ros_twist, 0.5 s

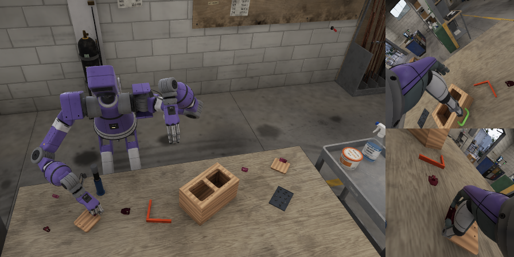R 504 -132 33, 2 2 -100, 68 73 3, 22, tips 17 21 107, 17 72 108, 6 44 66, -10 42 59. L 463 281 480, 0 1 -100, -100 0 0, 96, tips 15 12 123, 21 -106 124, 4 -106 125, -13 -107 122. Base. Camera 1492 125 1386, -74 19 -64, 22 97 3

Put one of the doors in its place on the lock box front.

right_twist: {linear: {x: -0.001, y: -0.002, z: 0.009}, angular: {x: 0.00, y: 0.00, z: -0.01}}
right_gripper: {position: 0.008}
right_thumb: {thumb_x: 0.000, thumb_y: 0.000, thumb_z: 0.000}
right_index: {index_x: 0.000, index_y: 0.000, index_z: 0.000}
right_middle: {middle_x: 0.000, middle_y: 0.000, middle_z: -0.002}
right_ring: {ring_x: 0.000, ring_y: 0.000, ring_z: -0.002}
left_twist: {linear: {x: 0.000, y: 0.000, z: 0.000}, angular: {x: 0.00, y: 0.00, z: 0.00}}
left_gripper: {position: 0.096}
left_thumb: {thumb_x: 0.000, thumb_y: 0.000, thumb_z: 0.000}
left_index: {index_x: 0.000, index_y: 0.000, index_z: 0.000}
left_middle: {middle_x: 0.000, middle_y: 0.000, middle_z: 0.000}
left_ring: {ring_x: 0.000, ring_y: 0.000, ring_z: 0.000}
cmd_vel: {linear: {x: 0.000, y: 0.000}, angular: {z: 0.000}}
